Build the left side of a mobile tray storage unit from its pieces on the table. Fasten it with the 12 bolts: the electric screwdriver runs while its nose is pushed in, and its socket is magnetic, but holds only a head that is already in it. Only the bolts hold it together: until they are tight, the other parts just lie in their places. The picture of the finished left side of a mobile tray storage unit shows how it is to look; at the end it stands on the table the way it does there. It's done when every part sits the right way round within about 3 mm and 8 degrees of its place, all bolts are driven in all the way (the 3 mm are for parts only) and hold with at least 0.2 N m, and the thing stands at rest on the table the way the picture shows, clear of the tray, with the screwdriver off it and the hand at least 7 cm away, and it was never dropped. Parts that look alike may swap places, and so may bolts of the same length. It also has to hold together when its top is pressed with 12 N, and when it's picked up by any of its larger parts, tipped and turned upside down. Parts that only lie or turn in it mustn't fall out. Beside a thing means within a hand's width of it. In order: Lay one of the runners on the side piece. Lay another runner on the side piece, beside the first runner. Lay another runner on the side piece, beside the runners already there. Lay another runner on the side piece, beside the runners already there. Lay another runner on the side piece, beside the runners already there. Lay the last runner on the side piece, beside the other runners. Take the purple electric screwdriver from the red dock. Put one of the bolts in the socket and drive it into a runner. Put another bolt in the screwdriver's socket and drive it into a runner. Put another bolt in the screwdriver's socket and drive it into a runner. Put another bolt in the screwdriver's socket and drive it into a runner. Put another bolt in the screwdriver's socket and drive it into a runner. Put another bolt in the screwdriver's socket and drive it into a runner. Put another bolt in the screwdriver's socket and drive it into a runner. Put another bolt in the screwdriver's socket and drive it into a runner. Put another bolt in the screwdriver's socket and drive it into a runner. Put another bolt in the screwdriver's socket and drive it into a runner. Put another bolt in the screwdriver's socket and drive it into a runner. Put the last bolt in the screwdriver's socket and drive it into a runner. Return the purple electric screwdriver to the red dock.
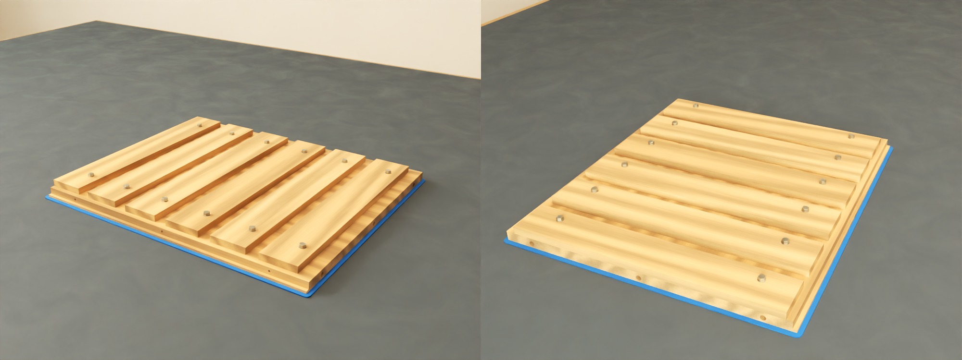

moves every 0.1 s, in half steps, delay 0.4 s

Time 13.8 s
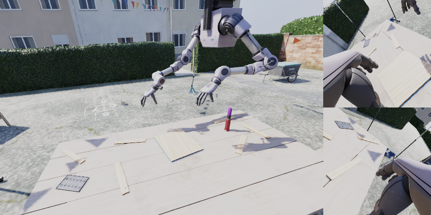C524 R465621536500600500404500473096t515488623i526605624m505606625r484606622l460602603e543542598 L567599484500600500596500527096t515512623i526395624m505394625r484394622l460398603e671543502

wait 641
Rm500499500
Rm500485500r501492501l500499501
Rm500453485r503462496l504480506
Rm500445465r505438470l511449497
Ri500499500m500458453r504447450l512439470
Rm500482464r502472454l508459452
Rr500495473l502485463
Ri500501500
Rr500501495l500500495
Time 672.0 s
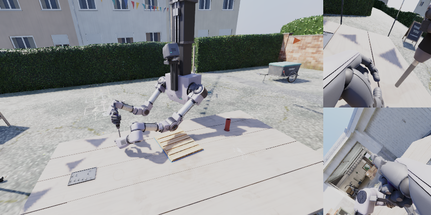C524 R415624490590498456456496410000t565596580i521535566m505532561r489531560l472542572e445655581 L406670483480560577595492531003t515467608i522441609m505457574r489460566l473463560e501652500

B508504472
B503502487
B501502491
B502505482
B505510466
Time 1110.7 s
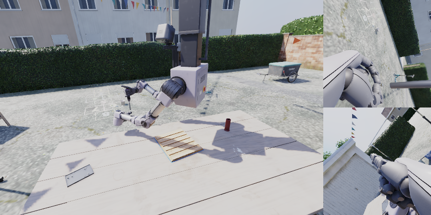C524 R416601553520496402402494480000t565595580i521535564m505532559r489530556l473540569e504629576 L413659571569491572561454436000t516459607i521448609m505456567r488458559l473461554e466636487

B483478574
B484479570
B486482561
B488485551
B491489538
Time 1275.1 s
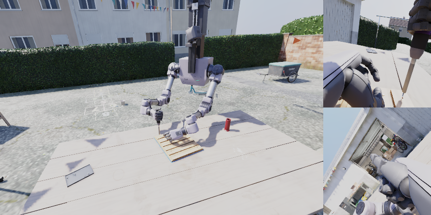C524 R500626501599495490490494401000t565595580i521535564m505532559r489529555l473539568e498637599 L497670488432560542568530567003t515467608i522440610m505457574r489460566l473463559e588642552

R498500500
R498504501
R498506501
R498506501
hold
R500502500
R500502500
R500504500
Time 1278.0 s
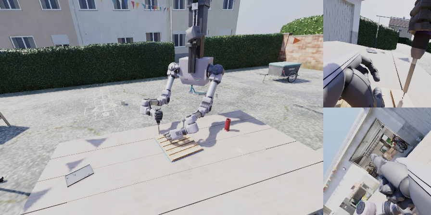C524 R499625502599495490490494401000t565595580i521535564m505532559r489529555l473539568e498637600 L497670488432560542568530567003t515467608i522440610m505457574r489460566l473463559e588642552

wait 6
R500500498
R500502498
R500506498
hold
R498504500
R498502500
R498504500
hold
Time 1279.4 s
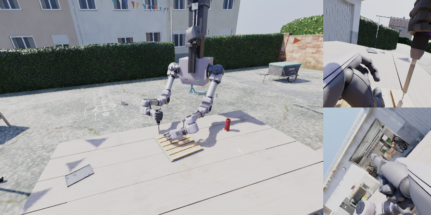C524 R500626501599495490490494401000t565595580i521535564m505532559r489529555l473539568e498637600 L497670488432560542568530567003t515467608i522440610m505457574r489460566l473463559e588642552

R500502500
R500502500
hold
hold
hold
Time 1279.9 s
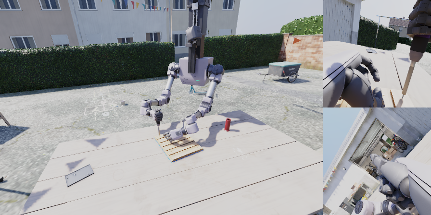C524 R499627501599495490490494401000t565595580i521535564m505532559r489529555l473539568e497637600 L497670488432560542568530567003t515467608i522440610m505457574r489460566l473463559e588642552

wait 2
R500504498
R500508498
R500510500
R500510500
R500514500
hold
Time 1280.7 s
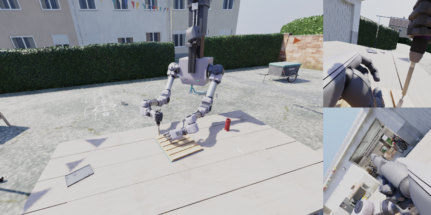C524 R499629501599495490490494401000t565595580i521535564m505532559r489529555l473539568e497637599 L497670488432560542568530567003t515467608i522440610m505457574r489460566l473463559e588642552

hold
R500508502
hold
R500508502
R500510502
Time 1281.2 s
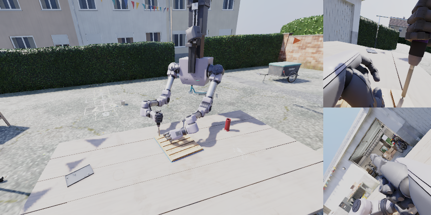C524 R499630501599496490490494401000t565595580i521535564m505532559r489529555l473539568e498636599 L497670488432560542568530567003t515467608i522440610m505457574r489460566l473463559e588642552

hold
hold
hold
hold
R500510502
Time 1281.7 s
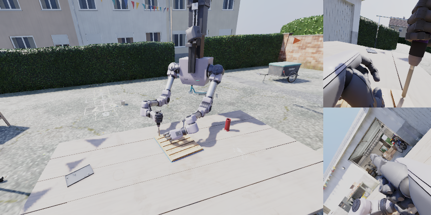C524 R499630501599496490490494401000t565595580i521535564m505532559r489529555l473539568e498637599 L497670488432560542568530567003t515467608i522440610m505457574r489460566l473463559e588642552

hold
hold
hold
hold
hold
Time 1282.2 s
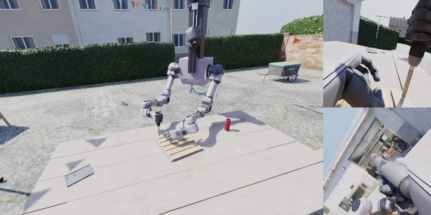C524 R499630501599496490490494401000t565595580i521535564m505532559r489529555l473539568e498637599 L497670488432560542568530567003t515467608i522440610m505457574r489460566l473463559e588642552

R500510502
hold
hold
hold
hold
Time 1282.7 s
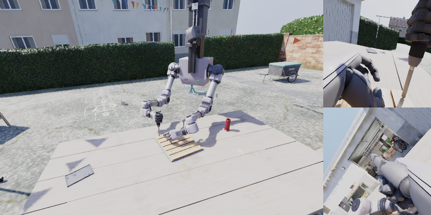C524 R500630501599496490490494401000t565595580i521535564m505532559r489529555l473539568e498637599 L497670488432560542568530567003t515467608i522440610m505457574r489460566l473463559e588642552

R498510501
hold
hold
R500510502
hold
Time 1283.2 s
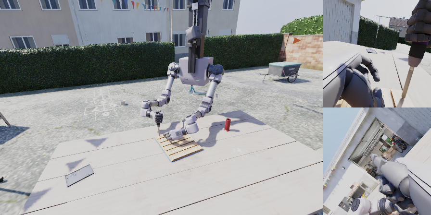C524 R499631501599496490490494401000t565595580i521535564m505532559r489529555l473539568e498637599 L497670488432560542568530567003t515467608i522440610m505457574r489460566l473463559e588642552

hold
hold
hold
R500510502
hold
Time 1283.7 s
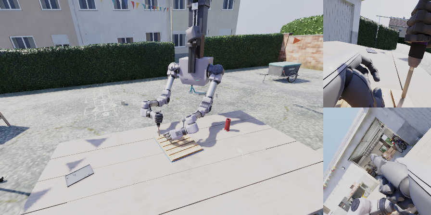C524 R499631501599496490490494401000t565595580i521535564m505532559r489529555l473539568e498637599 L497670488432560542568530567003t515467608i522440610m505457574r489460566l473463559e588642552

hold
hold
R500510502
hold
hold
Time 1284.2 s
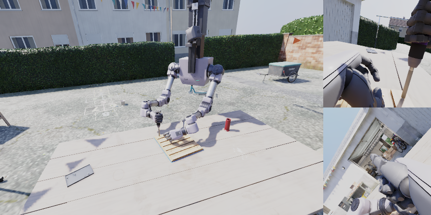C524 R499631501599496490490494401000t565595580i521535564m505532559r489529555l473539568e498637599 L497670488432560542568530567003t515467608i522440610m505457574r489460566l473463559e588642552

hold
R500510502
hold
hold
hold
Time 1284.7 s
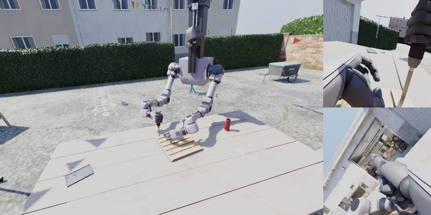C524 R499631501599496490490494401000t565595580i521535564m505532559r489529555l473539568e498637599 L497670488432560542568530567003t515467608i522440610m505457574r489460566l473463559e588642552

hold
R500510502
hold
hold
hold
